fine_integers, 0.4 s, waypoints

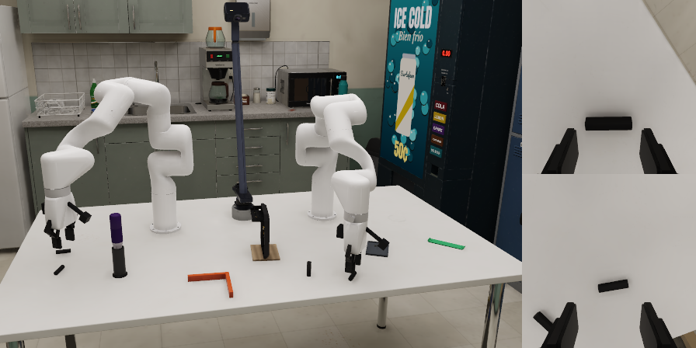R 375 -664 122, -1 1 -100, 87 -50 -1, 56. L 613 240 55, 0 0 -100, 77 -64 0, 56. Camera 1999 -380 785, -94 21 -28, 22 98 0
37495,-66363,12212,-27125,-15692,52,5639,61267,24008,5505,-28410,-13399,-49,5616

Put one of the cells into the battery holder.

36740,-68471,5556,-25252,-18097,-665,5639,61271,24014,5501,-28412,-13404,-38,5616
